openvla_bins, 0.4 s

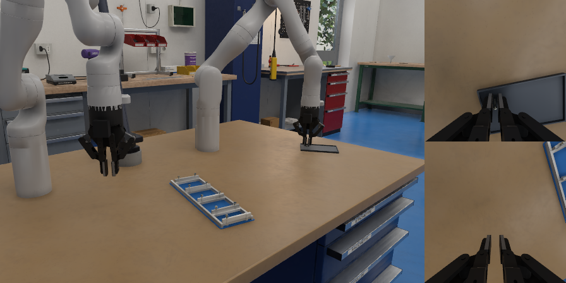R -244 57 841, -1 96 27, 100 0 4, 14. L 399 -6 1481, 0 96 26, 91 11 -40, 8. Camera 408, 1 -96 -26

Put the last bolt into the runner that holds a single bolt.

128 128 128 128 128 128 42 128 128 128 128 128 128 0
